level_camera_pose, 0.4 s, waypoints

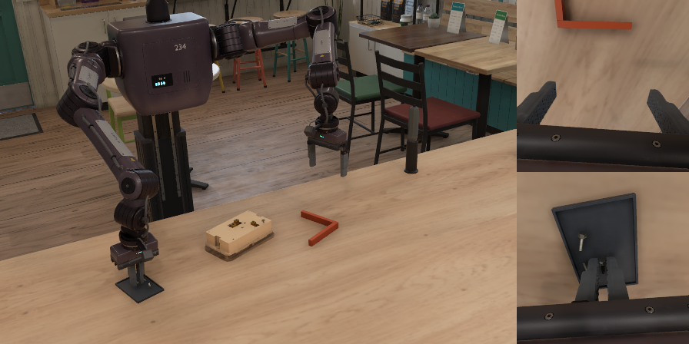R -363 883 1328, -10 99 14, -80 0 -60, 9. L 168 750 1680, 1 100 0, -71 0 71, 109. Base. Camera 1662, -2 41 91, 100 5 0
R409721582490599514420500440009 L542688670501600500429500571109 B500500500

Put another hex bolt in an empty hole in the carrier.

R410707583492599513420502440000 L542687670501600500429500571109
